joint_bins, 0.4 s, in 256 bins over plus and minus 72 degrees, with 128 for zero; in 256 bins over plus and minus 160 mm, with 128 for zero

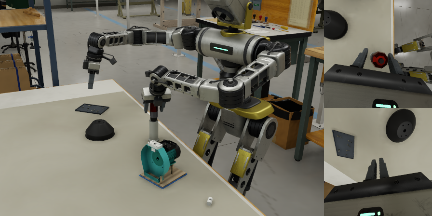R joints 73 73 -67 93 77 -89 48, 463 -451 191, 17 -11 -98, 50 86 -1, 9. L joints 75 6 -85 88 95 -69 -41, 351 -144 141, -25 -45 -86, -88 48 0, 56. Torso joints 393. Base. Camera 1278 920 724, -62 -68 -38, -74 67 1

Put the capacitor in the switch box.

128 128 128 128 128 128 128 22 134 134 135 131 135 120 127 130 128 128 128 128
